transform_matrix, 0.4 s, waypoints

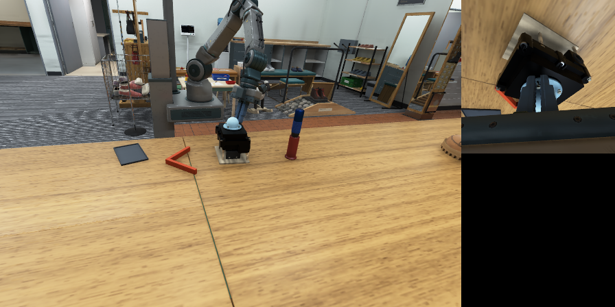R 122 -503 140, -30 -20 -93, 51 -86 3, 6. Base. Camera -184 -1333 458, 28 84 -47, 95 -29 6
matrix: 0.806 0.513 -0.296 0.122 0.471 -0.858 -0.205 -0.503 -0.359 0.025 -0.933 0.140; gripper: 0.006
base: 0.000 0.000 0.000

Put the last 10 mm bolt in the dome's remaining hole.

matrix: 0.806 0.513 -0.296 0.122 0.471 -0.858 -0.204 -0.502 -0.359 0.025 -0.933 0.135; gripper: 0.004
